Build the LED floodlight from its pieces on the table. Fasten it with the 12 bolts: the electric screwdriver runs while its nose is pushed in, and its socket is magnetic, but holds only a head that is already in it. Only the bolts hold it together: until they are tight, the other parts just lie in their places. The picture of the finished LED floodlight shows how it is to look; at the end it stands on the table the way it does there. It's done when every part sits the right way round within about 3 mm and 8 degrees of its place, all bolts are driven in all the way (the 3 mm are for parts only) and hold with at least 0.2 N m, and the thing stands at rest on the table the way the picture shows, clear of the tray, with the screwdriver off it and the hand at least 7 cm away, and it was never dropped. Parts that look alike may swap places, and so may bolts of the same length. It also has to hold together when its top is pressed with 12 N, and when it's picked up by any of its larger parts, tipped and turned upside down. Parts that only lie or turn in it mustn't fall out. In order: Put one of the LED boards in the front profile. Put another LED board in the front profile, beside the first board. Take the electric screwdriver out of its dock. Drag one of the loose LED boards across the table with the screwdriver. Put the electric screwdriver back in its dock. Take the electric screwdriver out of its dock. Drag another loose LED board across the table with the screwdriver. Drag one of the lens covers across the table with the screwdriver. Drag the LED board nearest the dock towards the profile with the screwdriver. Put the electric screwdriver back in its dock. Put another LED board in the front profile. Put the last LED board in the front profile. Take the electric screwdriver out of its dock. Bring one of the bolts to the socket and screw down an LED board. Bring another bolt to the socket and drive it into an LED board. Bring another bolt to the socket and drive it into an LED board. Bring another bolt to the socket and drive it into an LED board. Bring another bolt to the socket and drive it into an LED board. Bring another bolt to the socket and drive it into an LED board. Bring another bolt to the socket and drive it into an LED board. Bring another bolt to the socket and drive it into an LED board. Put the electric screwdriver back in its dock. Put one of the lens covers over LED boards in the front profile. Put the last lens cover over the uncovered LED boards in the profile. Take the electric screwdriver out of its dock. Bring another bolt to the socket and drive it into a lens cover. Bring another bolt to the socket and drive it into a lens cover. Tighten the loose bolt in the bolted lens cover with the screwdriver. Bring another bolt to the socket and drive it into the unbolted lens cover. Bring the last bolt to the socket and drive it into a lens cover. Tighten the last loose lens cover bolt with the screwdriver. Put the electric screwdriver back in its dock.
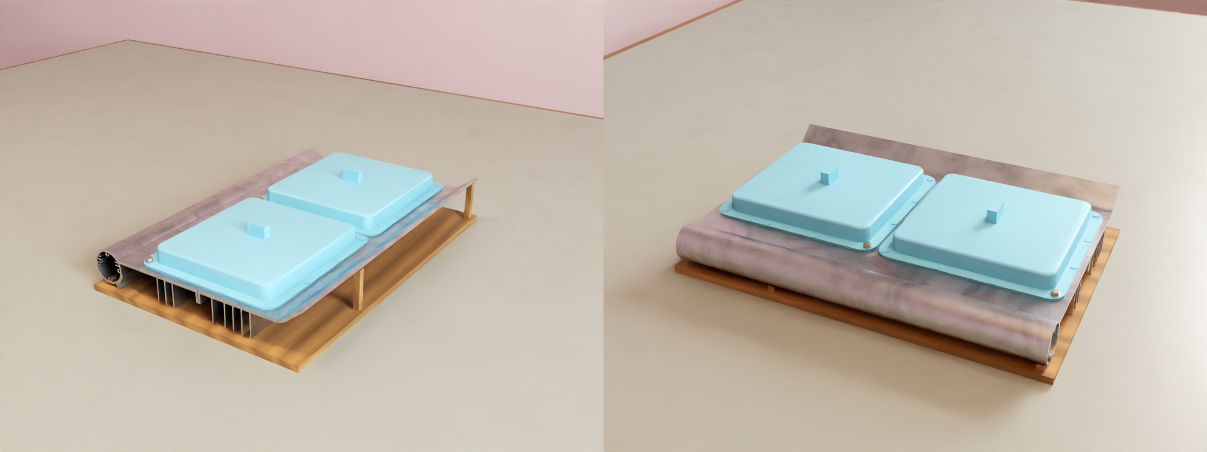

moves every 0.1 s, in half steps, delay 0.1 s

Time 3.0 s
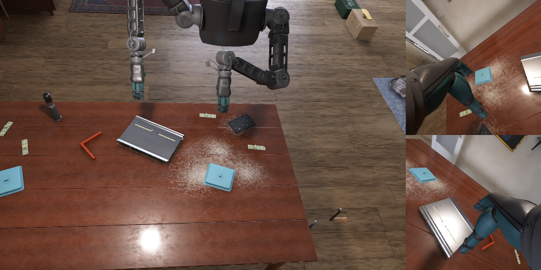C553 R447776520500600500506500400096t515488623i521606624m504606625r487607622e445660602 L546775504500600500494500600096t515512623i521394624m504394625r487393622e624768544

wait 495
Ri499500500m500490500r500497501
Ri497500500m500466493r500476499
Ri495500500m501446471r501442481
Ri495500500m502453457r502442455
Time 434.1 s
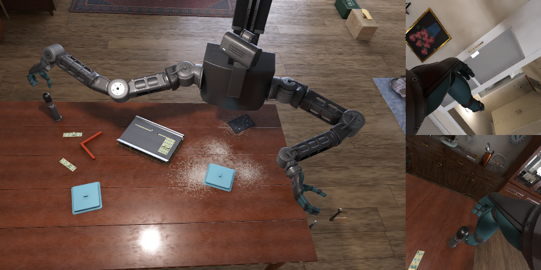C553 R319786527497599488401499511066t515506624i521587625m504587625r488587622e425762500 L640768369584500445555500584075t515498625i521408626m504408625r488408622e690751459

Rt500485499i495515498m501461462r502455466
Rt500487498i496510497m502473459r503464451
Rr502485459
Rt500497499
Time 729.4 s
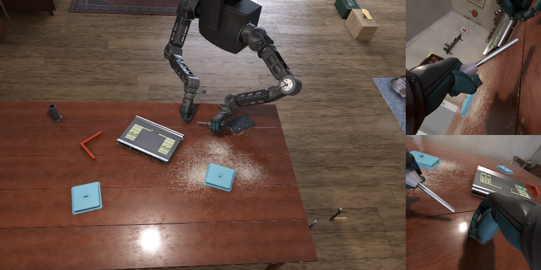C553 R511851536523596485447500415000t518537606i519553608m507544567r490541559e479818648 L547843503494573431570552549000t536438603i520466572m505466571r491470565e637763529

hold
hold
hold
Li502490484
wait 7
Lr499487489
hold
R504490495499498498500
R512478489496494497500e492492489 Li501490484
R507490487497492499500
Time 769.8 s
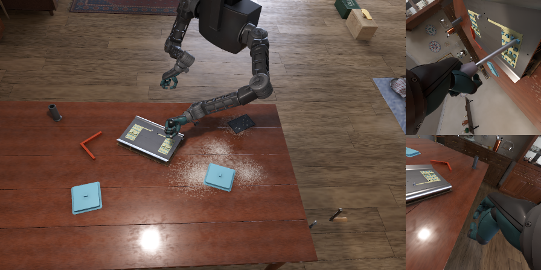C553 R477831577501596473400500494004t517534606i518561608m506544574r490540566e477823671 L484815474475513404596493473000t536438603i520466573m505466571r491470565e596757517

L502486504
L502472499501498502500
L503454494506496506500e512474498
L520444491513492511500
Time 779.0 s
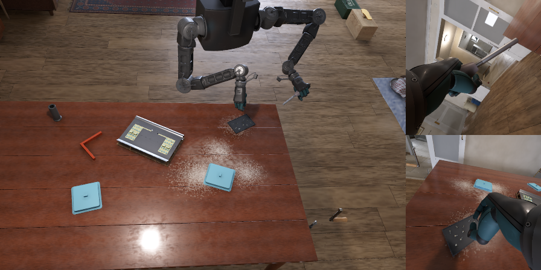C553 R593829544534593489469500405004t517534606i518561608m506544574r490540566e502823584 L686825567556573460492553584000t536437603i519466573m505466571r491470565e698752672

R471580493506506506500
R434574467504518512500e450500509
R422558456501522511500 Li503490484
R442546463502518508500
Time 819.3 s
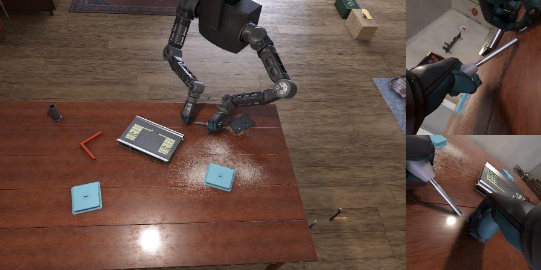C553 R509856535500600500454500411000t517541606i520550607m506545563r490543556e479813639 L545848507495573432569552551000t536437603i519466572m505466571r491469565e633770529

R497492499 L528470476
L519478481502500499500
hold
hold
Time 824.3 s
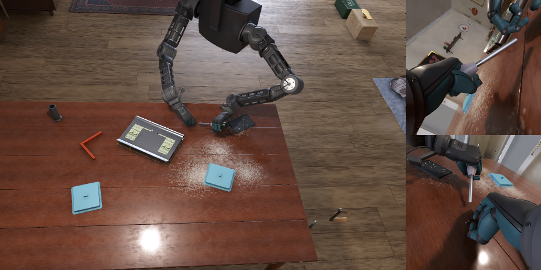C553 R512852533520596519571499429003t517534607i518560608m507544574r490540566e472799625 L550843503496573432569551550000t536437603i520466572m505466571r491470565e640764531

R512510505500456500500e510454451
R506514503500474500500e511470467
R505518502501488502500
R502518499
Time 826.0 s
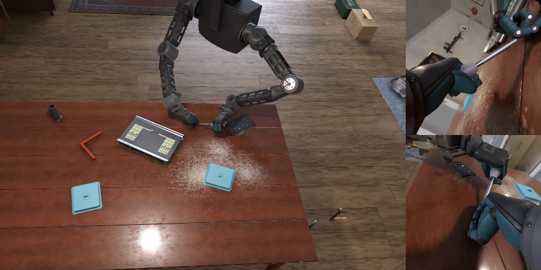C553 R514856534513596524588500453003t517534606i518560608m507544574r490540566e473791617 L551843502496573431570551550000t536437603i520465572m506466571r491469565e641764531

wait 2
Rt499503501i500497501
Rt500504500i501495500
Rt500504500i501495500 Lm499488487
Ri501495499
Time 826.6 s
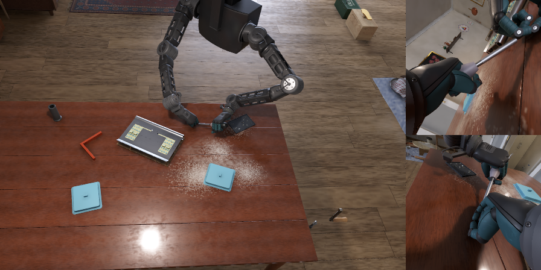C553 R514856534513596523588500453000t517537606i519556608m507544574r490540566e473791617 L550843503496573431570551550000t536437603i520465572m506466571r491469565e641764531

Rt500499500i500498500
Rt500499499i500498499m500500499r500500499
Rt501500499m500500497r500500497
Rt501502499i501497499
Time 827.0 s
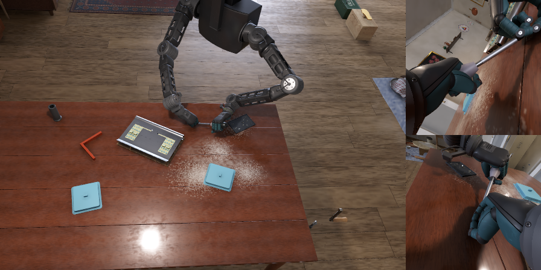C553 R515856534513596524588500452000t517537605i519553607m507544573r490540565e473791617 L550843503496573432569551550000t536437603i520465572m505466571r491469565e641764531

Rm500500497r500500497
R500496500m500500497r500500497
R500492500t500502500m500500497r500500497 Lm500488487
R500484500i500498499m500500497r500501498e486490499
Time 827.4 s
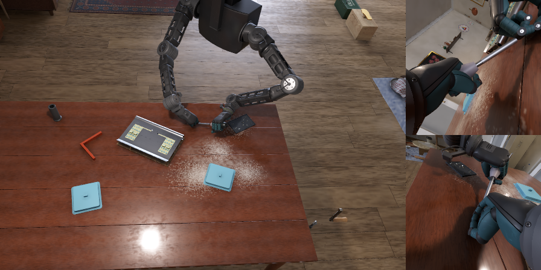C553 R515855534513596524588500452000t518538605i520551607m507544569r490540561e473791617 L550843503496573432569551550000t536437603i520465572m505466571r491469565e641764531

R500478500t500502500m500500497r500501498
R499478498t500503499i500497499e485486497
R501484497r500501499
R501490497
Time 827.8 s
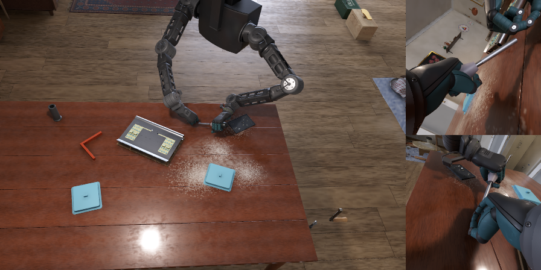C553 R515851534513596524588500452000t518538606i520551608m507544566r490541559e470788617 L550843503496573432569551550000t536437603i520465572m505466571r491469565e641764531

Lm501488486
Li502490486
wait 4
Lm500488487
hold
R500500500
Ri500497498 Lm499488486
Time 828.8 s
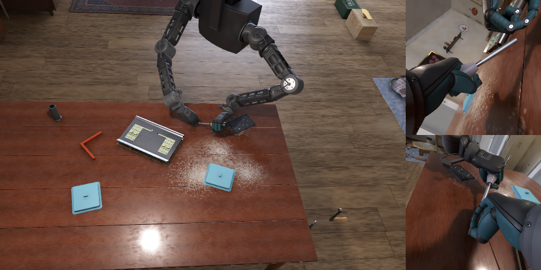C553 R515851533513596524588500452000t518538606i520551608m507544566r490542559e470788617 L550843503496573432569551550000t536437603i520465572m506466571r491469565e641764531

hold
hold
hold
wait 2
R500496500501502502500e491492500
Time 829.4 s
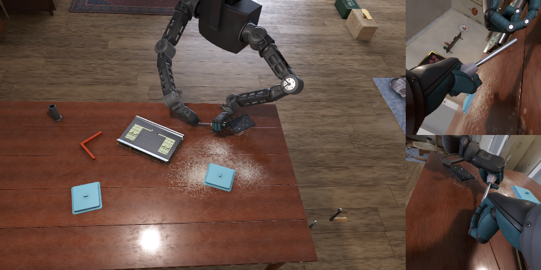C553 R515851533513596524588500452000t518538606i519551608m507544566r490542559e470788617 L550843503496573432569551550000t536437603i520465572m505466571r491469565e641764531

R497484504506508506500
R493476508511520512500e468478504
R488482516520540524500
R483490518523556533500
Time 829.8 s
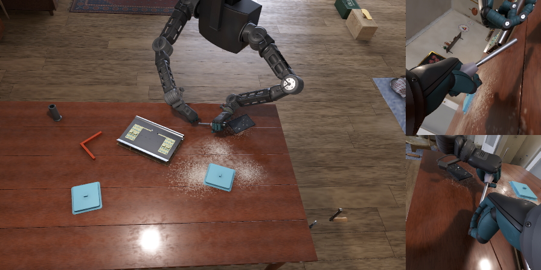C553 R513847536507595531578514439000t518538606i519551608m507544566r490542559e463784618 L550843503496573432569551550000t536437603i520465572m505466571r491469565e640764531

R484496516517568536500 Lm500488487
R485498510510576531500 L500492500
R490498503499580523500 L500476500
R495498496489580517500 L501456502
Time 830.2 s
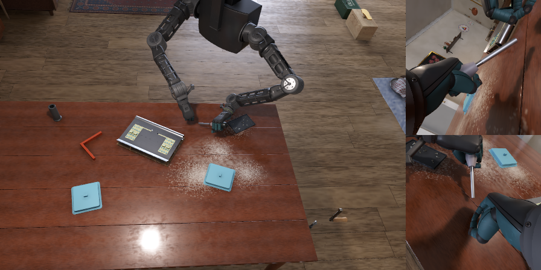C553 R510846538503593536538532413000t518538606i519551608m507544566r490542559e457780620 L550842503496573432569551550000t536437603i520465572m505466571r491469565e641764531

R504500491478578510500 L503442501
R509502486470578503500 L508444498
R513508486464574492500e497538529 L520464491i502490485
R515516485460564485500 L524494489
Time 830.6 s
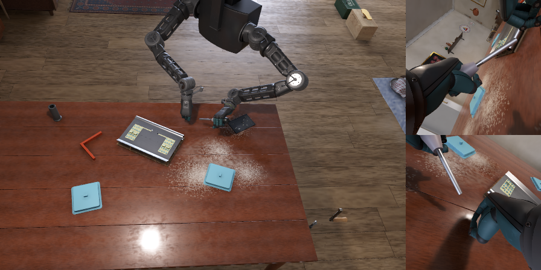C553 R511847535516598510476513404000t518538606i519551608m507544566r490542559e453784626 L552831502496573432569551551000t536437603i520465572m505466571r491469565e648758535

R514530488466546484500 L505532497
R510538493477530487500 L482560510m501488486e456528474
R501536497 L467564518
R502524499t500502500i500498499 L464552517
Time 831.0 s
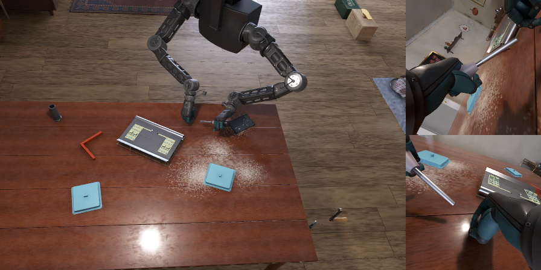C553 R514854533524596488454500411000t518538606i519551608m507544566r490542559e457793631 L550841503496573432569552550000t536437603i520465572m506466571r491469565e641763531

R502512499t500501500i500499500 L474536514
Rt500498500i500502500 L481520510
Rt500496500i500504500 L486514508r499487487
R497500499t500493500i499509500m500500501r500500501 L488514507m500488487e482508492
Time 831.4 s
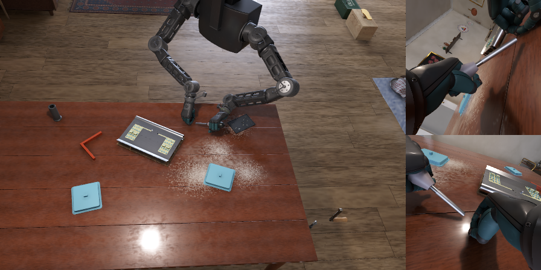C553 R514855533524596488454500411000t518537606i519552608m507544566r490542559e457794631 L546847506496573432569551550000t536437603i520465572m506466571r491469565e635767529

R496500502501500506500t500497500m500499503r500499504 L492510507
R493500504505500513500m500500506r500499505e501488486 L495506503
R489498508511500521500m500500506r500499505 Lm499488486
R485500510514500526500
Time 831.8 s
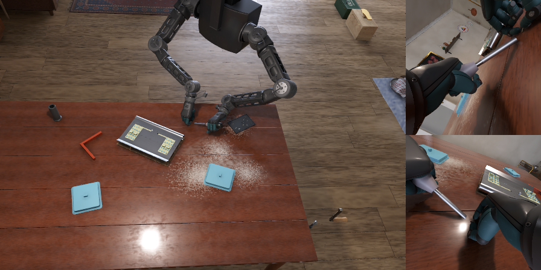C553 R513855533517598490454499411003t518534606i518560608m507543571r490541563e457793630 L544849507495573432569552551000t536437603i520465572m506466571r491469565e632769528

R489500508514500526500
R495500507512500523500t500505500i501495500m499500501r500500501
L500500500
Ri500495500m500500501
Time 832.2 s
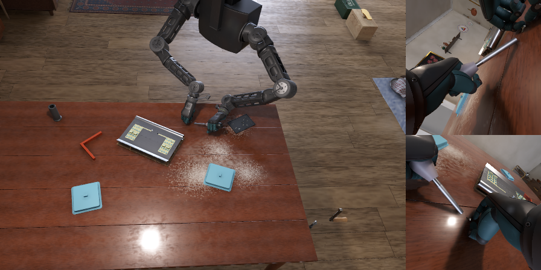C553 R510855535500600500454500411000t518536606i519558608m506543573r490541565e460790625 L544849507495573432569552551000t536437603i520465572m505466571r491469565e632769528

Ri500495499
Ri500495499
Rt500501500
Rt500500499
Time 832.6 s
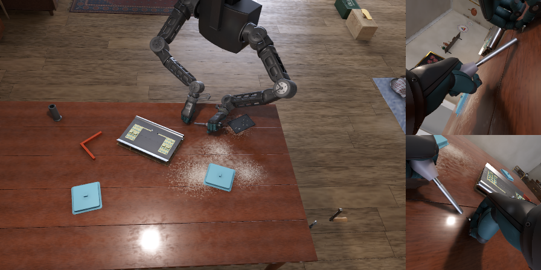C553 R510855535500600500454500411000t518539606i519552608m507543574r490541566e460790624 L544849507495573432569552551000t536437603i520465572m505466571r491469565e632769528

R500502500t500502498i500497498m500500497r500500497 Lr499488486
Rt500502499
R500504500m500500497r500500497
Ri500498499m500500497r500500497
Rm500500497r500500497 Lm500488487
Rm500500497r500501498
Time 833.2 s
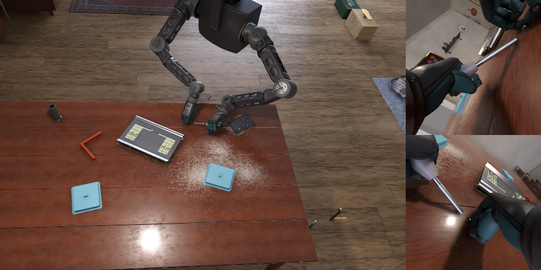C553 R510856535500600500454500411000t518539606i519550607m507543570r490541562e460790624 L544849507495573432569552551000t536437603i520465572m505466571r491469565e632769528

Rr500501498
R500502500501500502500m500501498
hold
hold
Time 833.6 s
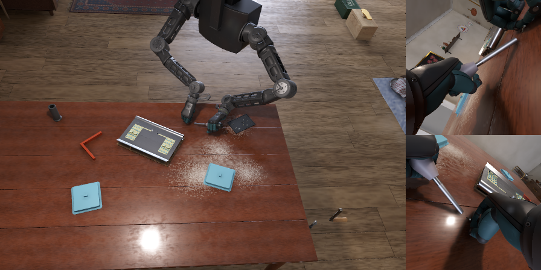C553 R510856535499600500454500411000t517539606i519550607m507544566r490542559e461790624 L544849507495573432569552551000t536437603i519465572m505466571r491469565e632769528

Li501490485
Lr498488486
hold
hold
hold
hold
hold
hold
Lr499488486
Li502490486
hold
hold
hold
Lm501488486
hold
hold
hold
hold
Lm500488487
hold
hold
hold
Lm499488487
hold
Lr499488486
hold
hold
hold
hold
hold
hold
hold
hold
Lm500488486
hold
Li502490486
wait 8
Rt501507497i501494497m500500501r500500501 L501500506499498498500
R498500501t502514492i503488492 L503498519499494498500
R499498503t503520486i504482486m500500499r500500499 L503498526501492497500
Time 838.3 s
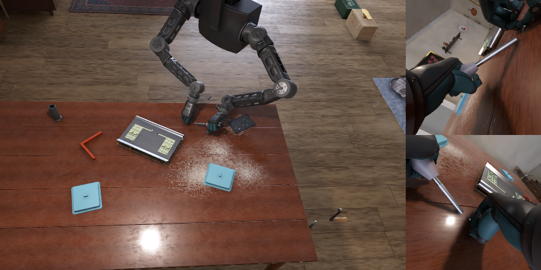C553 R510856535499600500454500411000t518539606i519550607m507544566r490542559e461790624 L544849507496573432569552551000t536437603i520465572m505466571r491469565e632769528

R501498502t503520486m500500497r500501498 L497500520
R503498496t503520486r500501498 L495502507m501488487
R504500495t503521486m500500498r499501498 L494502501
R503502496 L494502501
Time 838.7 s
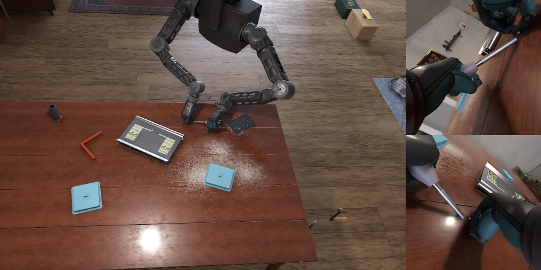C553 R510856535499600500454500411000t518540606i520550607m507544564r490543557e461790624 L544849511498574432567551554000t536437603i520465572m506466571r491469565e630771528

R502504499t503521485m500501499
L498502501m500488487
R500504500
R500504500 Lr499487487
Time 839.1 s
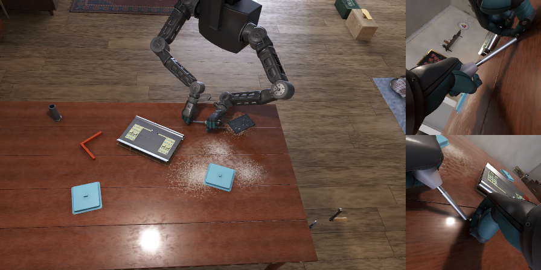C553 R510856535499600500454500411000t517541606i520550607m507545563r489543556e461790624 L543849511498574432567551554000t536437603i520465572m506466571r491470565e630772528

Lm499488487
hold
hold
hold
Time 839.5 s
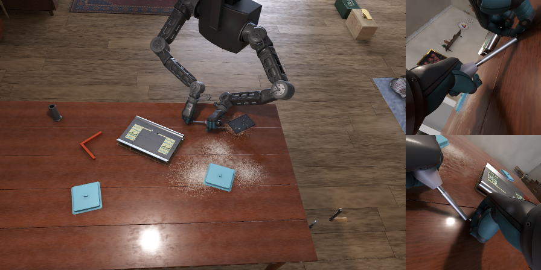C553 R511856535499600500454499411000t517541606i520550607m507545563r489543556e461790624 L543849511498574433567551554000t536437603i520465572m505466571r491469566e630772528

Lr499488486
hold
L498500501
L496502500m500488486
L495502498
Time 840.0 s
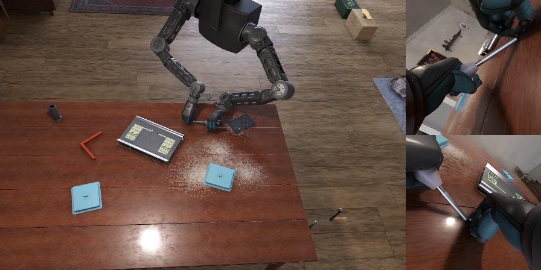C553 R511856535499600500454499411000t517541606i520550607m507545563r489543556e461790624 L543849511498574433567551554000t536437603i520465572m505466571r491469565e629772528

L495502498
L496500500i502490485
L496500502
L496500502
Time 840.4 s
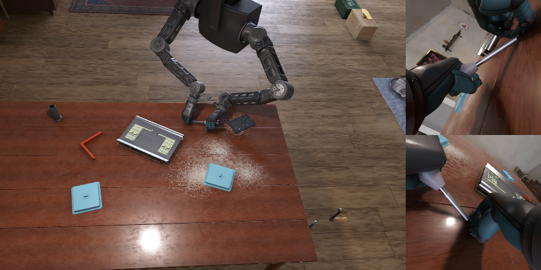C553 R511856535499600500454499411000t517541606i520550607m507545563r489543556e461790624 L542849511498574433567551554000t536437603i520465572m505466571r491469565e629772528

L496502502
L496500502
L496496502
hold
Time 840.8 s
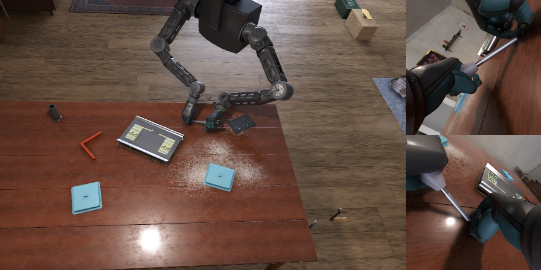C553 R511856535499600500454499411000t517541606i520550607m507545563r489543556e461790624 L542849511498574433567551554000t536437603i520465572m505466571r491469565e628772528

Ri505481484 L496494502
L498496501
L500500500
L502502499
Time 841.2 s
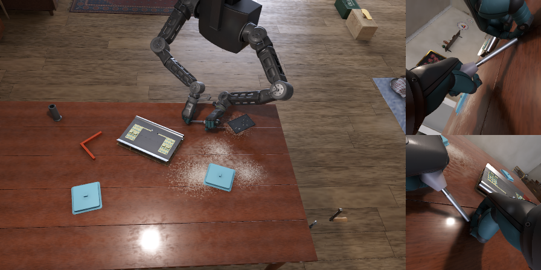C553 R511856535499600500454499411000t517541606i519550607m507545563r489543556e461790624 L541849511498574432568551553000t536437603i520465572m505466571r491469565e628772528

L504502500r498488486
L504502500
L503502501
Ri505482485 L498502501
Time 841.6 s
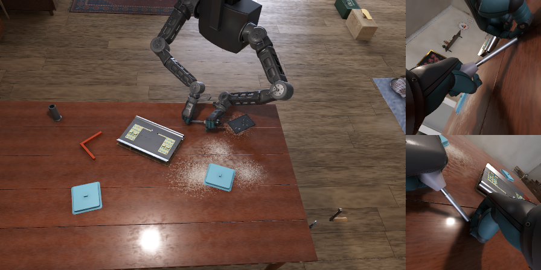C553 R511856535499600500454499411000t517541606i519550607m507545563r489543556e461790624 L542849511498574432567551554000t536437603i520465572m505466571r491469565e629772528

L496502502
L495500503r499488486
Ri505481484 L495498503
L496496502
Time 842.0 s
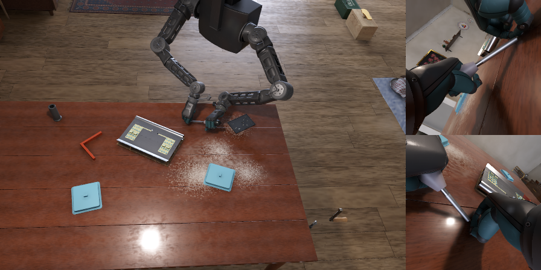C553 R511856535499600500454499411000t517541606i519550607m507545563r489543556e461790624 L541849512498574433567551554000t536437603i520465572m505466571r491469565e628773528

hold
hold
L499500498
L501502497
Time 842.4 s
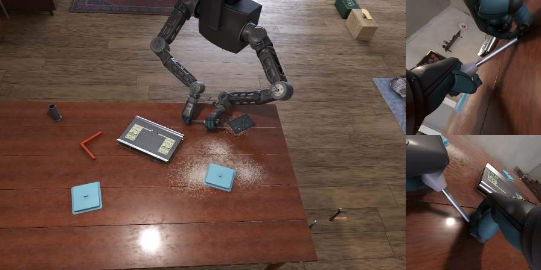C553 R511856535499600500454499411000t517541606i519550607m507545563r489543556e461790624 L541849512498574432568551553000t536437603i520465572m505466571r491469565e628773528

L503504496
hold
L501502497499498498500
L499500498
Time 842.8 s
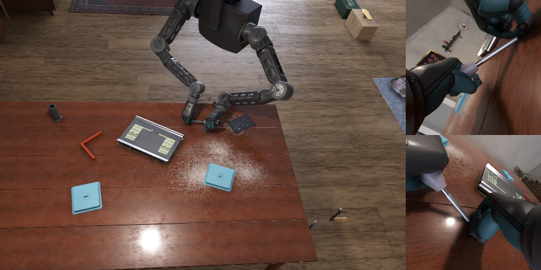C553 R511856535499600500454499411000t517541606i519550607m507545563r489543556e461790624 L541849511498574433567551554000t536437603i520465572m505466571r491469565e629773528

L497500499
L496498500
L496496500
L495496503
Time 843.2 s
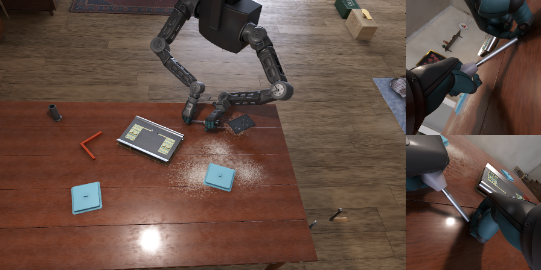C553 R511856535499600500454499411000t517541606i519550607m507545563r489543556e461790624 L541849511498574433568551554000t536437603i520466572m505466571r491469565e628773528

L495494503e490498494
L498492501
L502492499
L508492498
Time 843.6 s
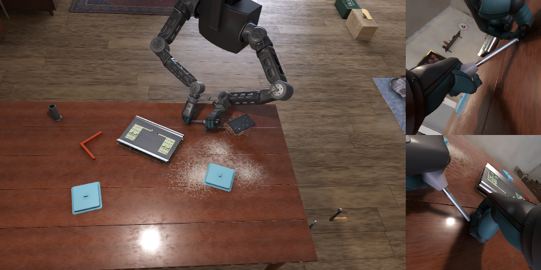C553 R511856535499600500454499411000t517541606i519550607m507545563r489543556e461790624 L541848511499573432568551553000t536437603i520466572m505466571r491469565e628772527

Ri505482485 L514490492
L519486490i502490486
L521484489
L517488493
